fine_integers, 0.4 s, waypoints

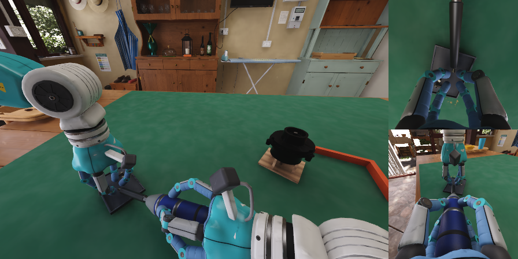R 290 36 68, 44 84 -32, 52 -53 -67, 28, tips 0 -21 122, 21 0 122, 0 21 123, -21 0 122. L 370 185 26, 0 0 -100, -95 -31 0, 20, tips 0 17 123, 16 0 123, 0 -17 123, -17 0 123. Base. Head 0 32. Camera 166 0 297, 85 0 -52, 0 -100 0
28996,3562,6767,-19693,-2964,-8469,2797,0,-2060,12219,2072,0,12176,0,2077,12277,-2077,0,12186,37035,18542,2636,25448,-18369,-29,2002,0,1686,12345,1646,0,12308,0,-1656,12305,-1657,0,12320,0,0,0,27,5518

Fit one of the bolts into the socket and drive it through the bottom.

28997,3362,6967,-19662,-3009,-8412,1333,100,825,10331,-2127,500,8578,200,-2316,8287,1826,400,8990,37035,18542,2836,25448,-18368,-30,1939,0,1668,12339,1681,0,12322,0,-1641,12328,-1630,0,12323,22,-4,3,-6,5557
